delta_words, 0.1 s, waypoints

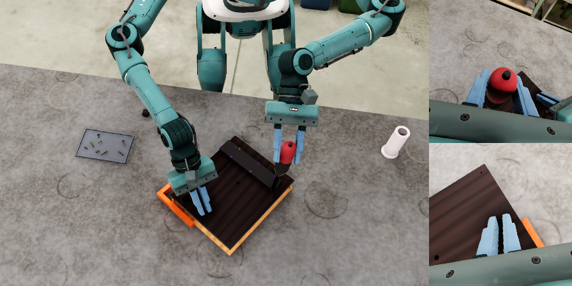R -21 1004 451, 30 79 -53, -88 2 -47, 9. L 164 828 494, -8 59 -80, -100 -5 6, 34. Base. Camera 1830, 0 84 54, 100 0 0

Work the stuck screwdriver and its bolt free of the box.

R left 10 down 29 away 1 tipaway 2 cw 1 tipleft 2 open 2 L right 24 down 2 near 4 tipaway 1 ccw 3 close 24 B500500500
